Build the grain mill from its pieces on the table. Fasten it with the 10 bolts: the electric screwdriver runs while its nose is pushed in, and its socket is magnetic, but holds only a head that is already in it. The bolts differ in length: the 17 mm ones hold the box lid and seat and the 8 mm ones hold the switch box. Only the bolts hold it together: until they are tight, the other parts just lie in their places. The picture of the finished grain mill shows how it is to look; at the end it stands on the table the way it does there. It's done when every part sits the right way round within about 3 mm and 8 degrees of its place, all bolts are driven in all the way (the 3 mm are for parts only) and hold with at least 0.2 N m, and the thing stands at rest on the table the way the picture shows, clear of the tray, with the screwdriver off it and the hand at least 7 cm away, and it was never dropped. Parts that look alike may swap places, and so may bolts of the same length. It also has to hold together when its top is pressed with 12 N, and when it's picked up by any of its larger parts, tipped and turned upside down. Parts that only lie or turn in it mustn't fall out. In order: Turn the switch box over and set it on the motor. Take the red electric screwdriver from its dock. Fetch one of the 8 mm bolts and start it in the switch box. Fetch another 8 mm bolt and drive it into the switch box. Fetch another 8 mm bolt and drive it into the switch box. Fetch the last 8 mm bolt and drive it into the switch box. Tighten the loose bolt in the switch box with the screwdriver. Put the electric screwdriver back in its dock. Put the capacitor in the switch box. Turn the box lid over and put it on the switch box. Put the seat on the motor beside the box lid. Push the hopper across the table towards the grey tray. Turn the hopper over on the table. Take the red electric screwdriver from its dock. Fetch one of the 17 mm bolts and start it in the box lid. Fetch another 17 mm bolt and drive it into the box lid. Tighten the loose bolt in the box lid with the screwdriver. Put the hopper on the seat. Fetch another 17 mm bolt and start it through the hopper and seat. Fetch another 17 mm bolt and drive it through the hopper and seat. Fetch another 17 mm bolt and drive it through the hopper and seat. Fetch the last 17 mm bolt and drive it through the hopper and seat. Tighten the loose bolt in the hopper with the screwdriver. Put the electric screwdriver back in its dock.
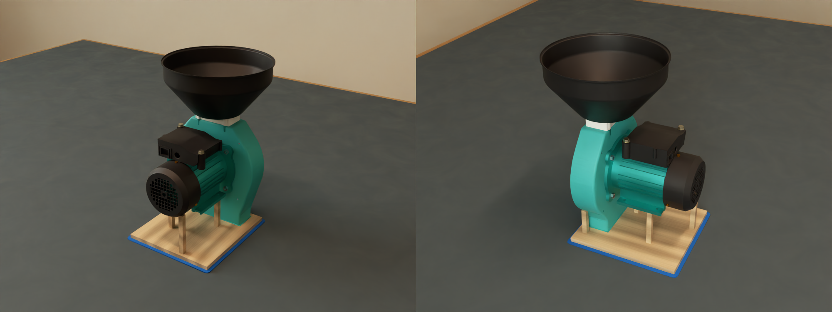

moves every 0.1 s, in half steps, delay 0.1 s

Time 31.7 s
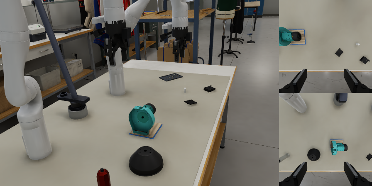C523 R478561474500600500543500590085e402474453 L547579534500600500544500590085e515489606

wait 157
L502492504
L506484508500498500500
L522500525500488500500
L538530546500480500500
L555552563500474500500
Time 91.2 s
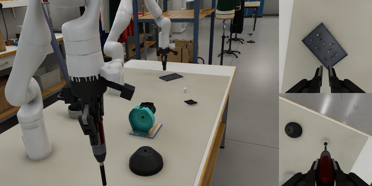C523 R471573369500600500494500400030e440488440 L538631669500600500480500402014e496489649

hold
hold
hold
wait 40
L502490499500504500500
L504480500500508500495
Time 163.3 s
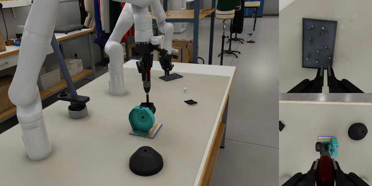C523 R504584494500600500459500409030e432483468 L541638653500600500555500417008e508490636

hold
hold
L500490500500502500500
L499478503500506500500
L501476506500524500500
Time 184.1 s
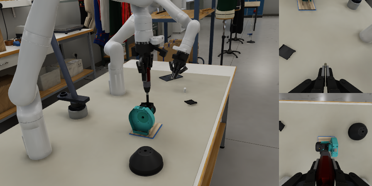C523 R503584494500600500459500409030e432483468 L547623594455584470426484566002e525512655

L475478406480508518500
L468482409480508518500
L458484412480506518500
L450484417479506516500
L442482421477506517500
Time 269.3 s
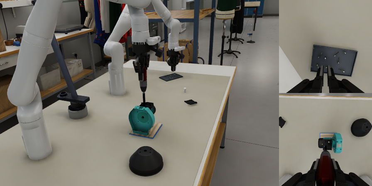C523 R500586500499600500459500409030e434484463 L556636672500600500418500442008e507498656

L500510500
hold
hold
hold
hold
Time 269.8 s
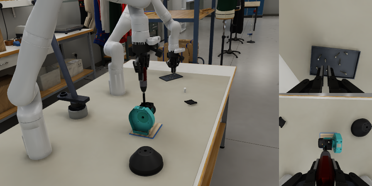C523 R500586500499600500459500409030e434484463 L556638672500600500418500443008e507499656

hold
hold
hold
hold
hold
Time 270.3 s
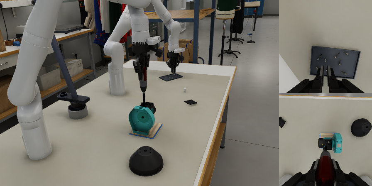C523 R500586500499600500459500409030e434484463 L556638672500600500418500443008e507499656

hold
hold
hold
hold
hold
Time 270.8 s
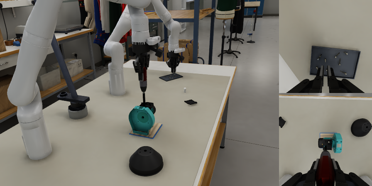C523 R500586500499600500459500409030e434484463 L556638672500600500418500443008e507499656

hold
hold
hold
hold
hold
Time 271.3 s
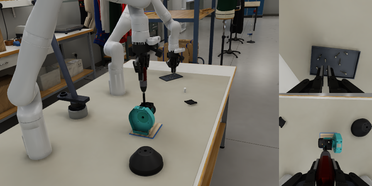C523 R500586500499600500459500409030e434484463 L556638672500600500418500443008e507499656

hold
hold
hold
hold
hold
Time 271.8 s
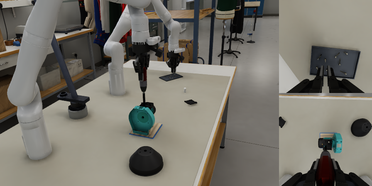C523 R500586500499600500459500409030e434484463 L556638672500600500418500443008e507499656

hold
hold
hold
hold
hold
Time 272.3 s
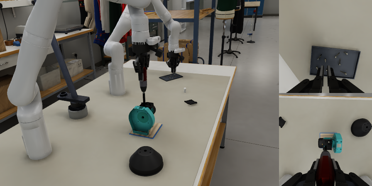C523 R500586500499600500459500409030e434484463 L556638672500600500418500443008e507499656

hold
hold
hold
hold
hold
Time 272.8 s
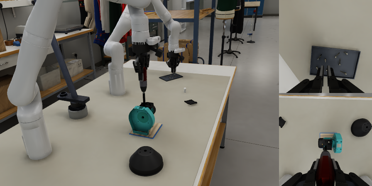C523 R500586500499600500459500409030e434484463 L556638672500600500418500443008e507499656

L500510500
L500522500500496500500
L497528499
L500524500500496500500
L501520502
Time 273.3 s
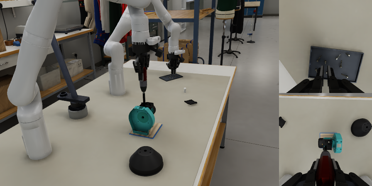C523 R500586500499600500459500409030e434484463 L556641672500600500419500441008e509501657

L498518501
L498510501
hold
L500502500
hold
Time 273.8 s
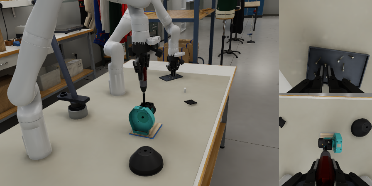C523 R500586500499600500459500409030e434484463 L555645672500600500420500440008e511503658

hold
hold
hold
hold
hold
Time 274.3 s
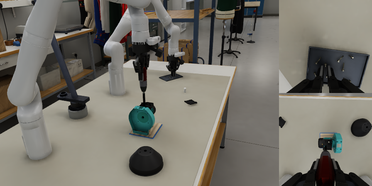C523 R500586500499600500459500409030e434484463 L555645672500600500420500440008e511503658

hold
hold
hold
hold
hold
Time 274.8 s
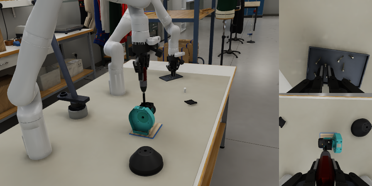C523 R500586500499600500459500409030e434484463 L555645672500600500420500440008e511503658

L500502500500500500495
hold
hold
hold
L500502500
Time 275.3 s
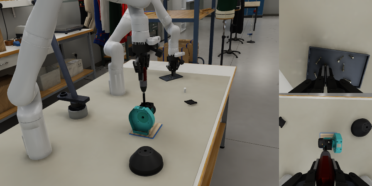C523 R500586500499600500459500409030e434484463 L555645672500600500420500440002e511503658

hold
hold
hold
hold
hold
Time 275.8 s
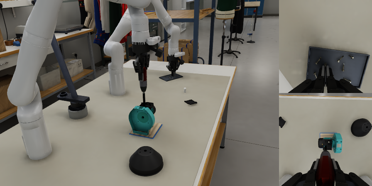C523 R500586500499600500459500409030e434484463 L555645672500600500420500440002e511503658

hold
hold
L500498500
L500486500
L500474500
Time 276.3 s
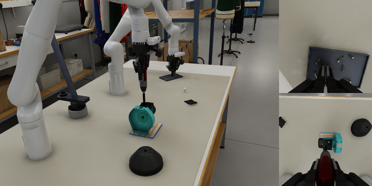C523 R500586500499600500459500409030e434484463 L555645672500600500420500440002e511503658

L503468501
L500474500
L501484502
hold
hold
